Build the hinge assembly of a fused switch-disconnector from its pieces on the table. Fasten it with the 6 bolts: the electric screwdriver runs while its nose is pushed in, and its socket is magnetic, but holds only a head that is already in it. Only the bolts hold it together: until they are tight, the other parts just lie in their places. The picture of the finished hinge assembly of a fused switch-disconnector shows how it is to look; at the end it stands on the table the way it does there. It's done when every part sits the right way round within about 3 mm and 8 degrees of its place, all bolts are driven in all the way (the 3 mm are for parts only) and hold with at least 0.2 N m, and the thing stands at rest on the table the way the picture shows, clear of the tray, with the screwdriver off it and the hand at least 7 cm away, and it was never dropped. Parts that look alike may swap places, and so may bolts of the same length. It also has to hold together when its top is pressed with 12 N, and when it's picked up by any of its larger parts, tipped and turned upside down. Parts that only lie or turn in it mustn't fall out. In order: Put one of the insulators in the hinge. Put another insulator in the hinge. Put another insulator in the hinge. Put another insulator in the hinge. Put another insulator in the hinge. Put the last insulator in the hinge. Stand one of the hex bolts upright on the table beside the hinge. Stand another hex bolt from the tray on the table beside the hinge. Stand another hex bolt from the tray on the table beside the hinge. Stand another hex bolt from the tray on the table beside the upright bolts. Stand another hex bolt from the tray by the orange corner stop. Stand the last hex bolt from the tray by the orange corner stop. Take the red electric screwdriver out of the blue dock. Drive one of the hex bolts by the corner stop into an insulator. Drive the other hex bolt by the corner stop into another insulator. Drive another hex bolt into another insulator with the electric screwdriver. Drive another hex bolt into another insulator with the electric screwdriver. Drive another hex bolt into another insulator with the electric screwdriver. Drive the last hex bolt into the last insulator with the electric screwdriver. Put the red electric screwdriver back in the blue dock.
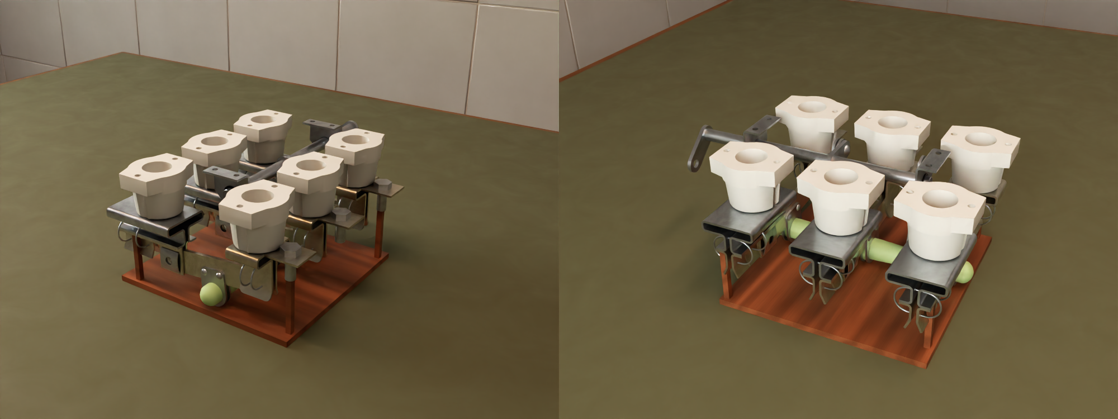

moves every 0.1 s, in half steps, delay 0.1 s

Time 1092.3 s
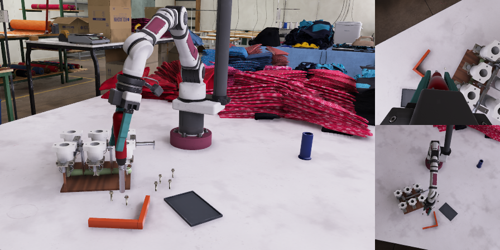C517 R459580454478597488449499586035

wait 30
R503502502
R509508505
R512512507
R513512510
R509508508
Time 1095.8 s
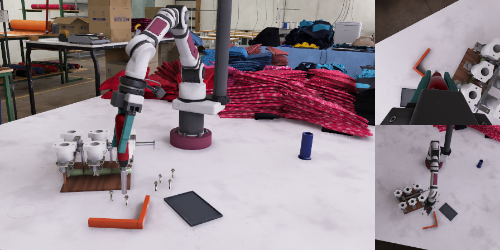C517 R461581455478597488449499586035

hold
hold
hold
hold
hold
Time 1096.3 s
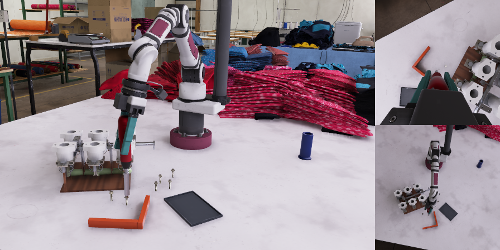C517 R462583456478597488449499586035

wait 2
R500502500
R498504499
R498506499
R500504500
hold
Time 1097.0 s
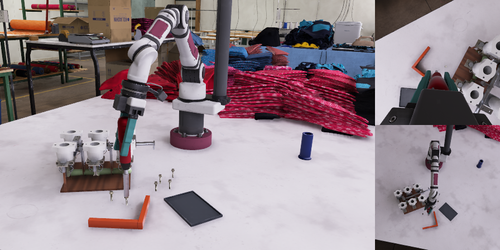C517 R462584456478597488449499586035

hold
R500498500
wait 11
R499496502
R499478502
R499456502
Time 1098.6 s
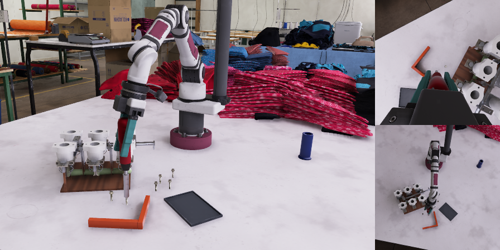C517 R461584456478597488449499586035

R501440503500498500500
R500428504
R498416515500494500500
R495406525500488500500
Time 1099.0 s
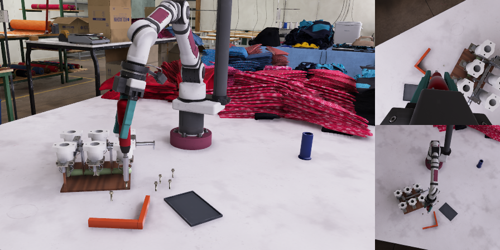C517 R461570457478597487447499585035

R491400532500484500500
R487402537500482500500
R487408546500478500500
R489414554502472501500
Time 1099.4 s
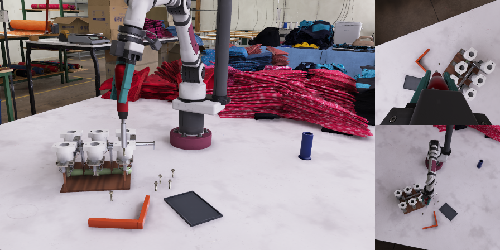C517 R459549465480597484437500578035

R489430570502466501500
R491454581500462500500
R494502573500464500500
R497544556502470501500
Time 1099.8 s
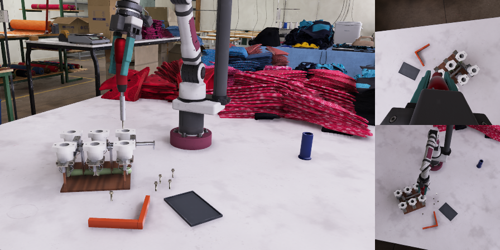C517 R457537480484596478419500559035

R500552535504482500500
R501538517503492499500
R499518506
R499504502
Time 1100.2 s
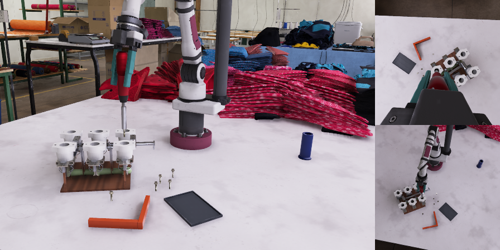C517 R457547486486597478413499549035

hold
hold
hold
hold
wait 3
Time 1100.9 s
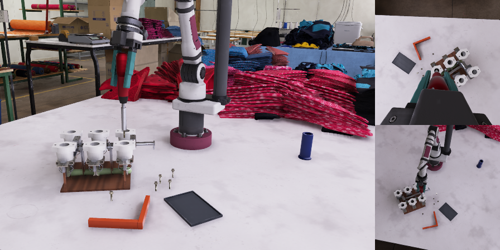C517 R456547486486597478413499549035

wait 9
R500500500
R501512503
R501530503
R501540503
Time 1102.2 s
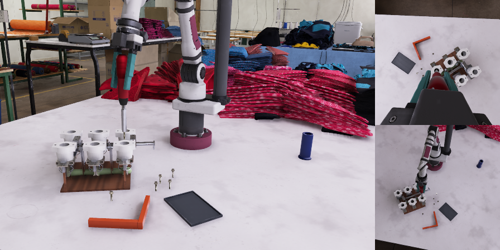C517 R456549487486597478413499549035

R501542503
R501534503
R502522501
R500512500
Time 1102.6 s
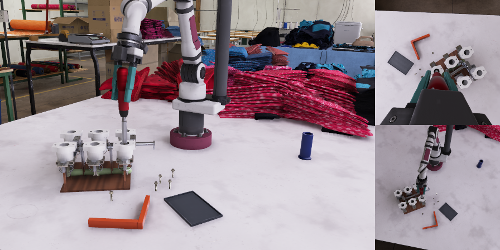C517 R457558487486597478413499549035

R500510500
R500508500
R498508499
hold
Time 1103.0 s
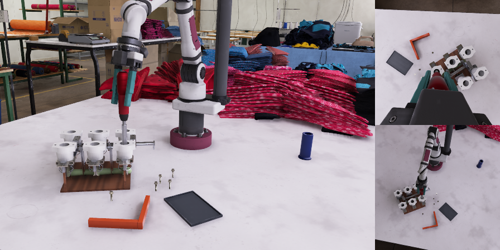C517 R456561487486597478413499549035

hold
hold
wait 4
R500502500
R500508500
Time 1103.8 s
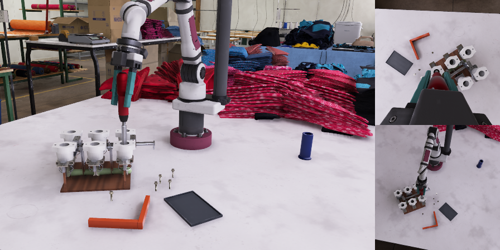C517 R456561487486597478413499549035

R500512500
R502514501
R502514501
R500512500
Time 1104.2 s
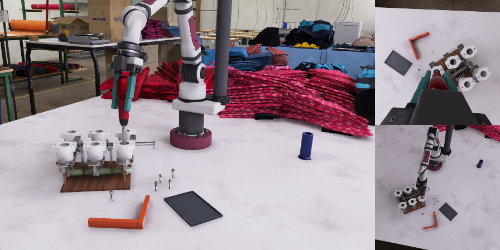C517 R456564487486597478413499549035

R499510502
R499512502
R500512500
hold
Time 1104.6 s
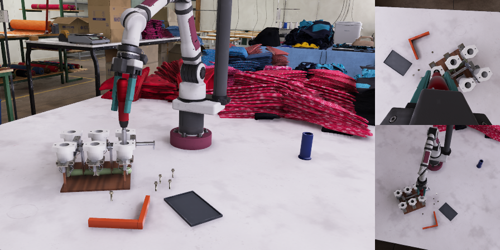C517 R456565487487597478413499549035

hold
hold
hold
R500508500
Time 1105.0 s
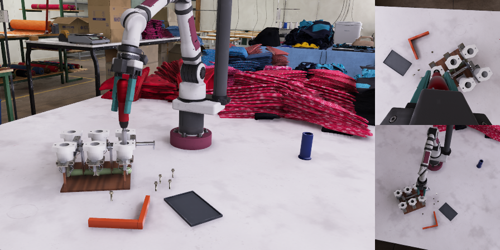C517 R456565487486597478413499549035

hold
R500508500
hold
R501508503
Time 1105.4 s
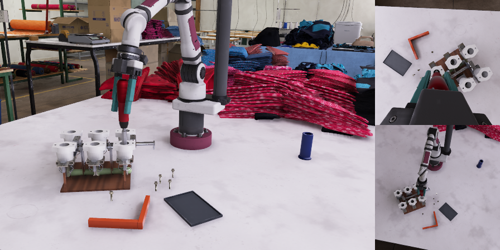C517 R456565487486597478413499549035

hold
R500508500
hold
hold
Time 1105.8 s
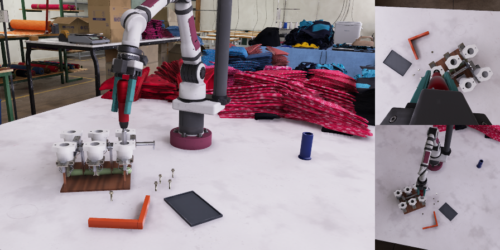C517 R456566487486597478413499549035

hold
R500508500
hold
hold
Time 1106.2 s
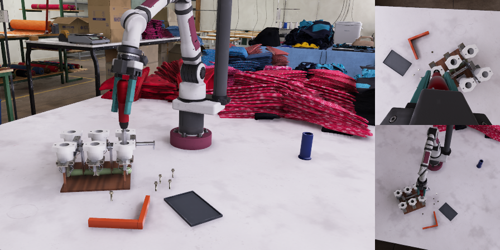C517 R456566487486597478413499549035

R500508500
hold
hold
hold
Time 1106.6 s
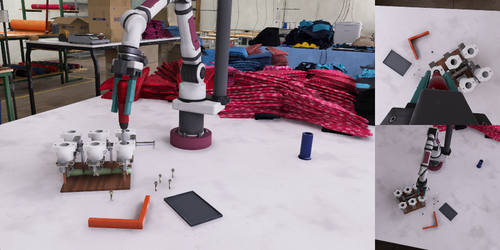C517 R456566487486597478413499549035

hold
hold
R500508500
hold
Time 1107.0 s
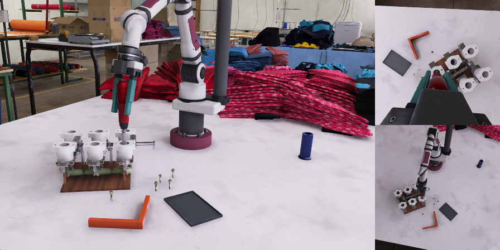C517 R456566487486597478413499549035

hold
hold
hold
hold
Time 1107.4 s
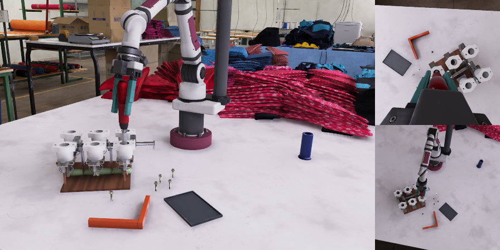C517 R456566487487597478412499548035

hold
hold
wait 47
R500500500
R500480500
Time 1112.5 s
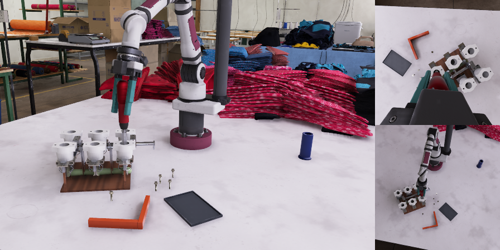C517 R456566487486597478413499549035

R500456500
R501432498
R499426490500498500500
R487446462500490500500
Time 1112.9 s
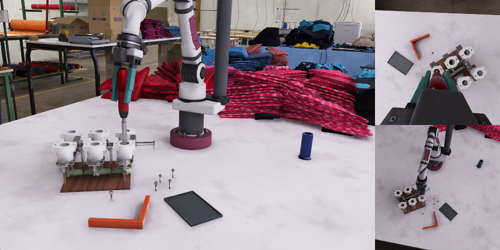C517 R456556486486597478413499549035

R476470430500484500500
R470492413499480502500
R470510405497476501500
R474530403497472501500
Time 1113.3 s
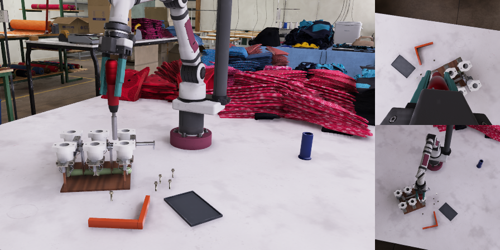C517 R451551472489597478407499538035

R481548410496468502500
R500568437496462502500
R515584467497462501500
R520584493497468501500
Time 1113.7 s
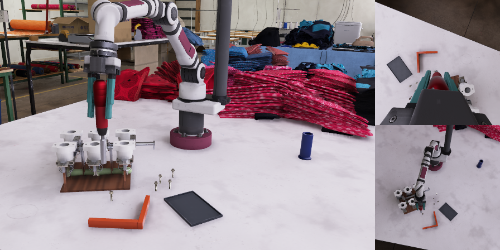C517 R449563456495597475401498514035

R518574508498476499500
R513556510500488500500
R509538505500496500500
R503518502
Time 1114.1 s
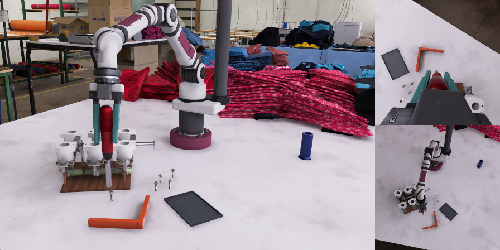C517 R452578456499597474400498500035

hold
hold
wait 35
R501500503
R501506510
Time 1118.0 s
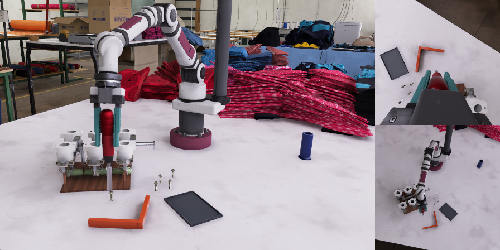C517 R453580456499597474400499499035

R501510514
R501510514503500499500
R502508513
R502506508
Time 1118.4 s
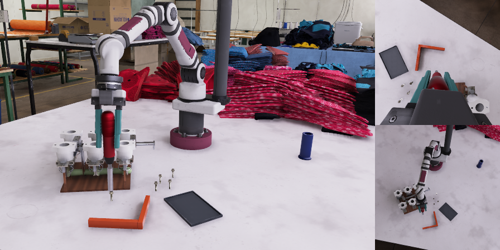C517 R453582459499597474400499499035

hold
hold
hold
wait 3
R497500501
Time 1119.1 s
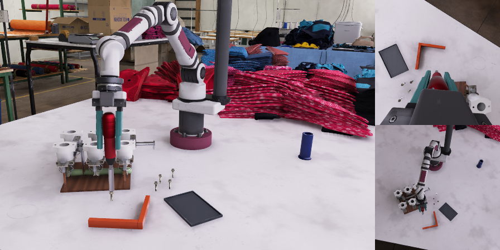C517 R453583460499597475400499499035

R496504500
R497506501
R499504502
hold
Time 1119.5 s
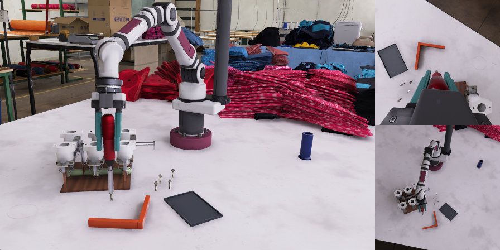C517 R452584460499597475400499499035

hold
hold
hold
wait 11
R500492500
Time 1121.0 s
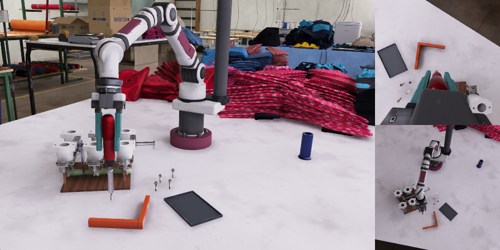C517 R452584460499597475400499499035

R497472501
R497450501
R498438503
R494428506499504502500
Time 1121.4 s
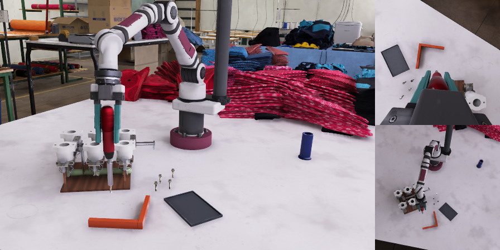C517 R452577460499597475400499499035

R488416512500510500500
R484404519500512500500
R481404524500514500500
R477408531500520500500
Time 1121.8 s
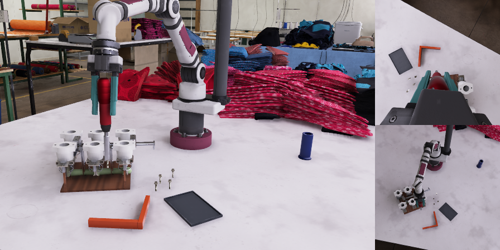C517 R450558463497597475400499506035

R470412538500524500500
R464420546500530500500
R457434556500538500500
R456464562500540500500
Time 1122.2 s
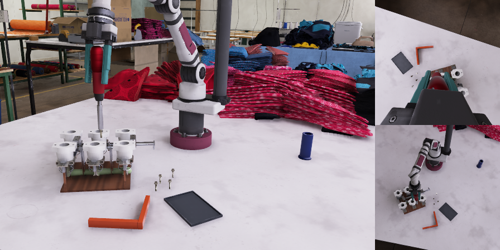C517 R443540472492597476403499526035

R459514557500536500500
R470548543502528501500
R485548526502516501500
R496532511
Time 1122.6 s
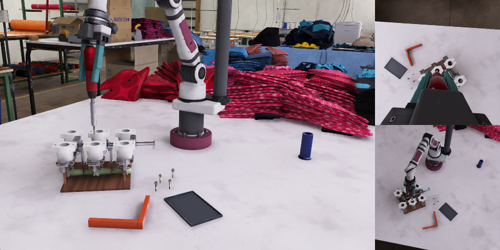C517 R436544483487597478412499548035

R500514504
hold
hold
hold
hold
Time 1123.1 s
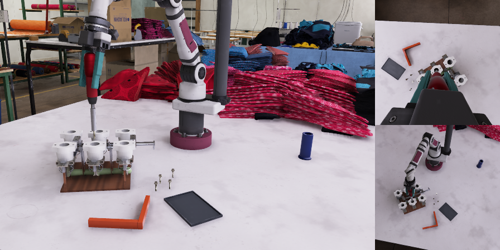C517 R435547484486597478413499549035

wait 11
R500502500
R499516502
R501532503
R502540501500502500500
